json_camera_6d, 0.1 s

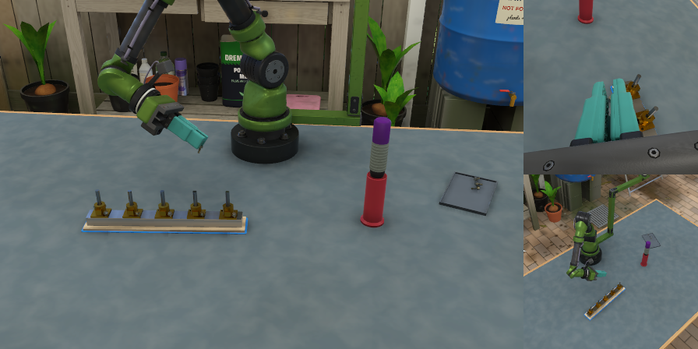R -128 -70 1169, 80 59 -10, -25 18 -95, 8. Camera 668, -1 -87 -50
{"arm": {"position": [-0.128, -0.070, 1.169], "rotation": [0.543, -0.788, -0.289, -0.251, 0.176, -0.952], "gripper": 0.008}}

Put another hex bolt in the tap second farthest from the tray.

{"arm": {"position": [-0.178, -0.052, 1.166], "rotation": [0.460, -0.789, -0.407, -0.424, 0.208, -0.881], "gripper": 0.000}}
